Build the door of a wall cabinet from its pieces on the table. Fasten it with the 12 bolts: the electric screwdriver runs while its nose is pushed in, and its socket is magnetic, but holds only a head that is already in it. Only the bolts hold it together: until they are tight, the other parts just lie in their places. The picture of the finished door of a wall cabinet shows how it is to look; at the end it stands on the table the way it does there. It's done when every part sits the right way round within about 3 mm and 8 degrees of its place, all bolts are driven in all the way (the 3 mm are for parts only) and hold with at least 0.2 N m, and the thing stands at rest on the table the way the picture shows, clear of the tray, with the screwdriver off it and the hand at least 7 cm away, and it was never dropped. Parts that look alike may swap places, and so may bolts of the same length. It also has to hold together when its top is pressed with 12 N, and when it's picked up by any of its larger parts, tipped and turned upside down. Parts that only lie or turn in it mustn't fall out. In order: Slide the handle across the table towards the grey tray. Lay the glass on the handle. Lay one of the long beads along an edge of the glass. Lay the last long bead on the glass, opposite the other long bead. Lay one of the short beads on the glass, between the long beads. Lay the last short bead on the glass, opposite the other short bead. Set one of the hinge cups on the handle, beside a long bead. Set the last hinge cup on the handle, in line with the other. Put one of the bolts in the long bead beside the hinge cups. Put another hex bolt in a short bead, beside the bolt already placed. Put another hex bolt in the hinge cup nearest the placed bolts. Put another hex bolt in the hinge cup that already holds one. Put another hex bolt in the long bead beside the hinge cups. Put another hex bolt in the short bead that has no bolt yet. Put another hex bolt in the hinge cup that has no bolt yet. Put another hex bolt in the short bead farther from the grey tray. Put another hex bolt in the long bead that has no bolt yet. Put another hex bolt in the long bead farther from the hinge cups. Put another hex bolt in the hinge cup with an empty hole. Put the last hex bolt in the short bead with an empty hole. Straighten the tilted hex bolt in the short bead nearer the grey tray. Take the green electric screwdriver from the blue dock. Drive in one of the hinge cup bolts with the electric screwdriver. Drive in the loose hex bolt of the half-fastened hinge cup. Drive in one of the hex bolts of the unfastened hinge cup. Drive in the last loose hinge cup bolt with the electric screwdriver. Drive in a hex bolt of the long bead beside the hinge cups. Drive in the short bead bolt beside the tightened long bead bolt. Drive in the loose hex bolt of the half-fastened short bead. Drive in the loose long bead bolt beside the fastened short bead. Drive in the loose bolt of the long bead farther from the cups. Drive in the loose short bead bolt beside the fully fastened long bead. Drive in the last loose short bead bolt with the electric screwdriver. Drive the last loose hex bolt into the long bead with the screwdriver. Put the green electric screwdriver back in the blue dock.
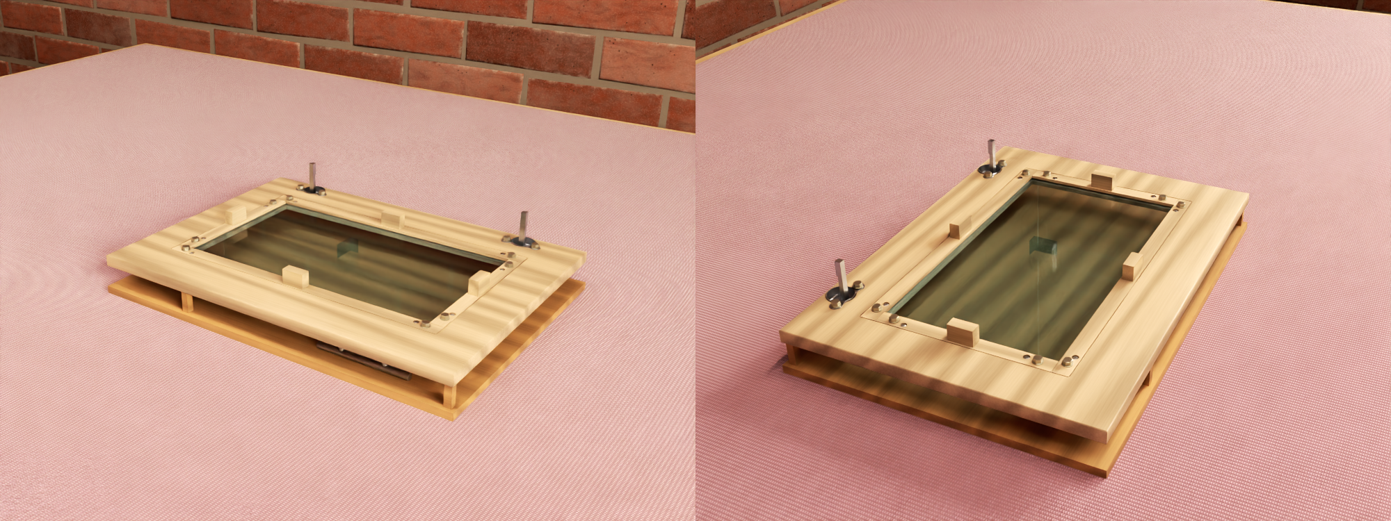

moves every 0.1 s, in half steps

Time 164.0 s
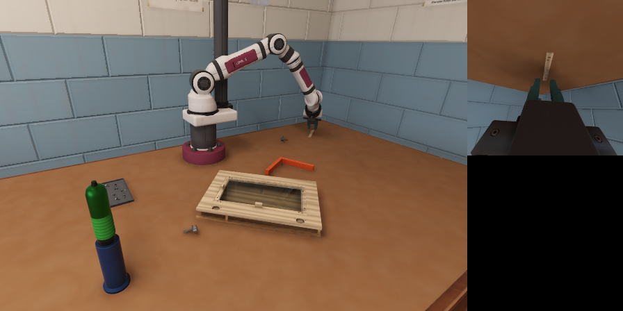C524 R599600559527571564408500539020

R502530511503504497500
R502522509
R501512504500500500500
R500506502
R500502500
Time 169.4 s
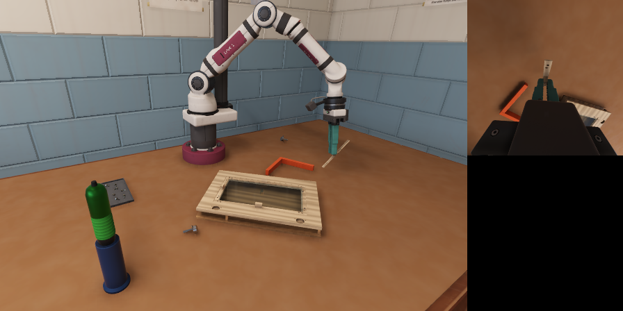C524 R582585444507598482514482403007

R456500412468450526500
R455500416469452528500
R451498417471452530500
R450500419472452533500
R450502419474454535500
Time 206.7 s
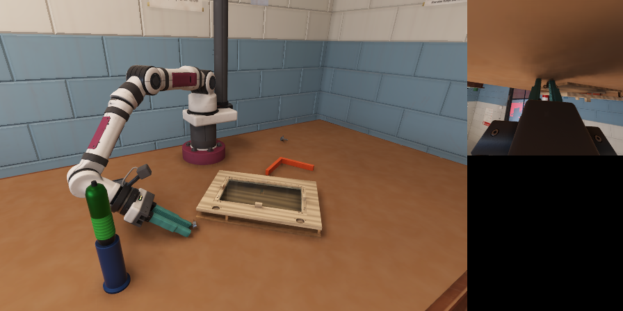C524 R473605371581557508490501599016

hold
hold
hold
hold
hold
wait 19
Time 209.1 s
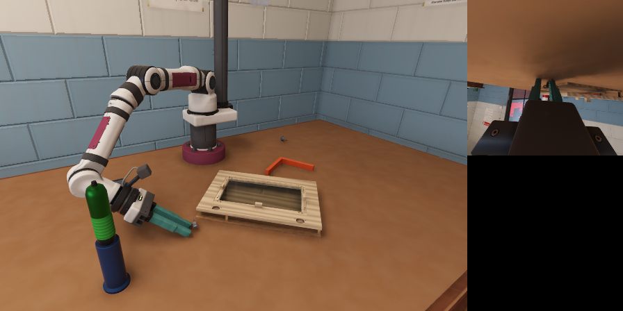C524 R473605371581557508490501599016

hold
hold
hold
hold
hold
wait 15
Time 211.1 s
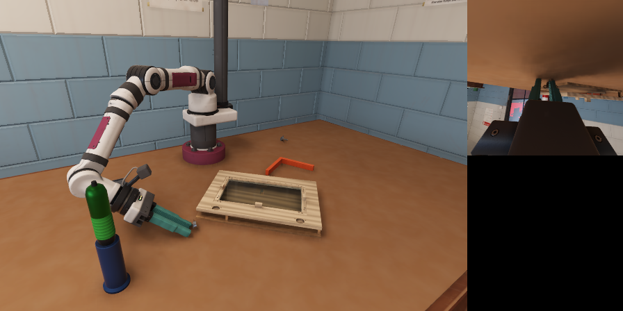C524 R473605371581557508490501599016

hold
hold
hold
hold
hold
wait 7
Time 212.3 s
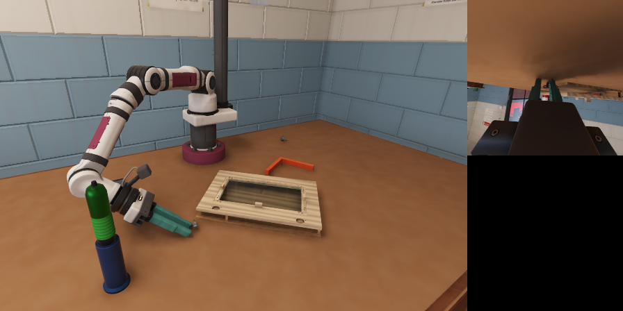C524 R473605371581557508490501599016

hold
hold
hold
hold
hold
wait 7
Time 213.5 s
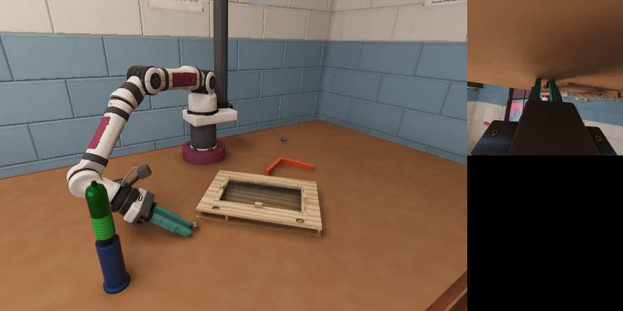C524 R473605371581557508490501599016

hold
hold
hold
hold
hold
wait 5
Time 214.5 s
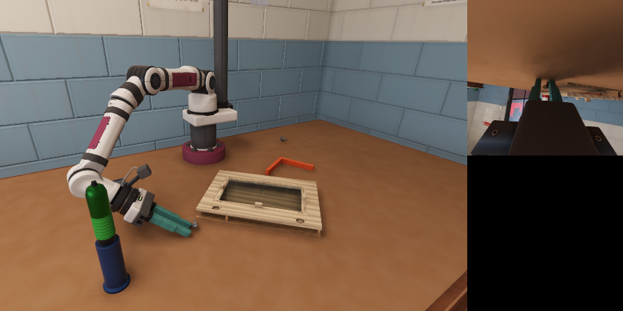C524 R473605371581557508490501599016

hold
hold
hold
hold
hold
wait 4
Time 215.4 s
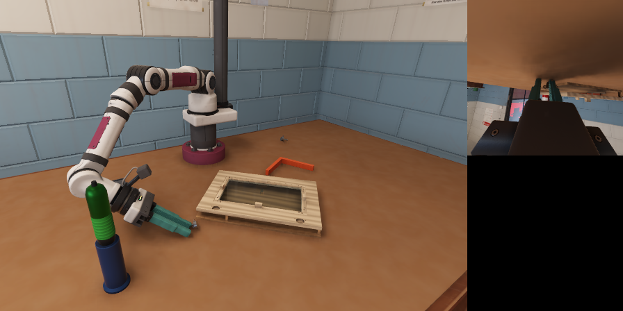C524 R473605371581557508490501599016

hold
hold
hold
hold
hold
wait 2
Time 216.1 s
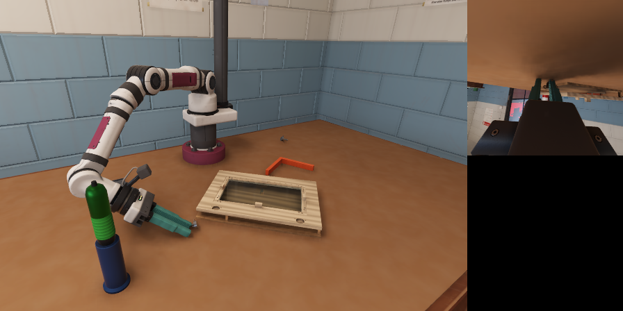C524 R473605371581557508490501599016

hold
hold
hold
hold
hold
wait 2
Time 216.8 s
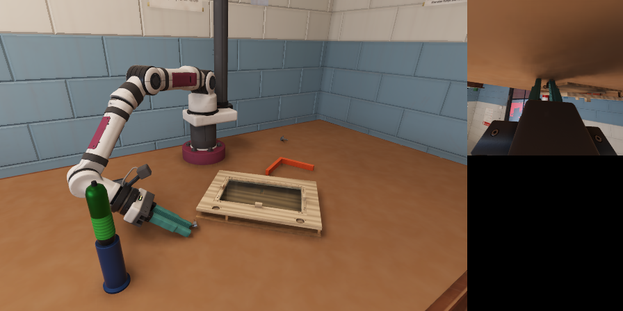C524 R473605371581557508490501599016

hold
hold
hold
hold
hold
hold
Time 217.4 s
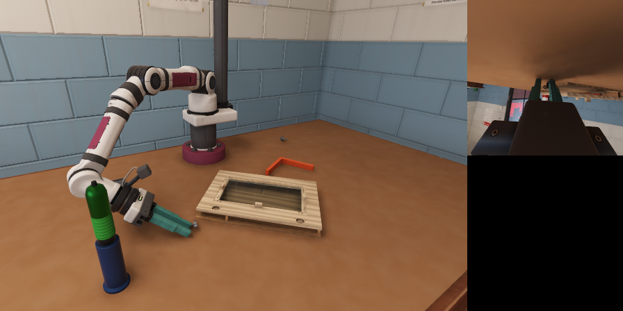C524 R473605371581557508490501599016

hold
hold
hold
hold
hold
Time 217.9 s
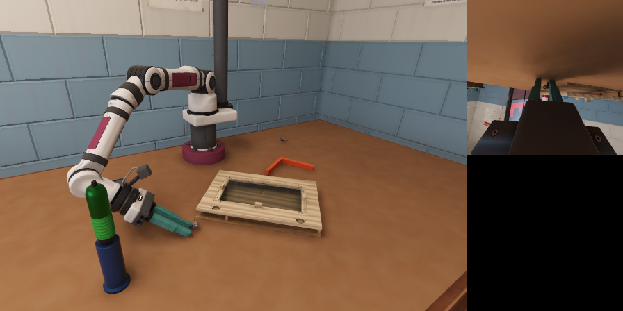C524 R473605371581557508490501599016

hold
hold
hold
hold
hold
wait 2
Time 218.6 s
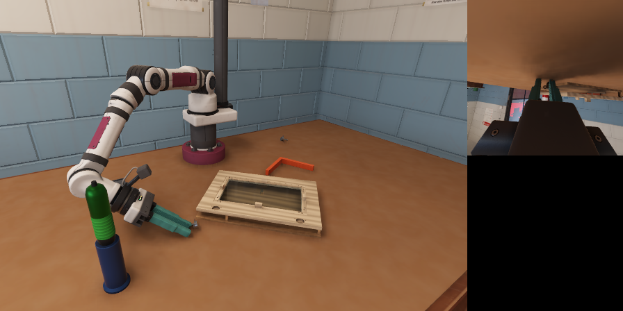C524 R473605371581557508490501599016

hold
hold
hold
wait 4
R499500506
R497500514500498500500
